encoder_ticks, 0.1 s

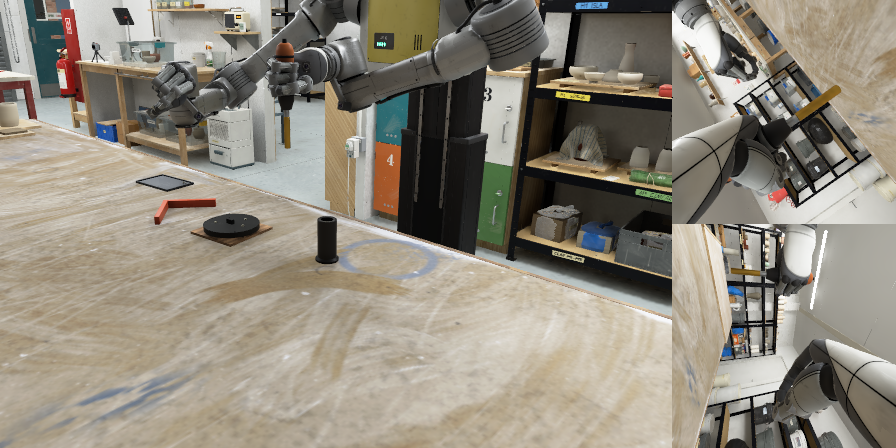R joints 39 35 -41 81 -37 12 40, 779 -74 298, 86 32 -39, -6 83 55, 0, tips 19 46 122, 20 57 123, 7 48 68, -11 46 61. L joints 68 47 -92 120 -17 -96 20, 669 165 349, 71 70 -7, -70 71 5, 0, tips 22 -64 115, 22 -41 73, 6 -40 72, -10 -37 66. Torso joints 783. Base. Camera 1307 857 457, -69 -63 -35, -67 74 1
2488,2448,1581,2970,1627,2188,2508,0,19,46,122,20,57,123,7,48,68,-11,46,61,2816,2580,999,3408,1856,952,2274,0,22,-64,115,22,-41,73,6,-40,72,-10,-37,66,783,0,0,2048

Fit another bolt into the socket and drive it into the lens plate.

2470,2448,1603,2957,1615,2293,2430,0,20,52,119,21,53,120,7,48,68,-11,46,61,2831,2548,1001,3385,1861,981,2268,0,24,-71,111,22,-50,61,6,-50,64,-11,-45,60,782,0,0,2048
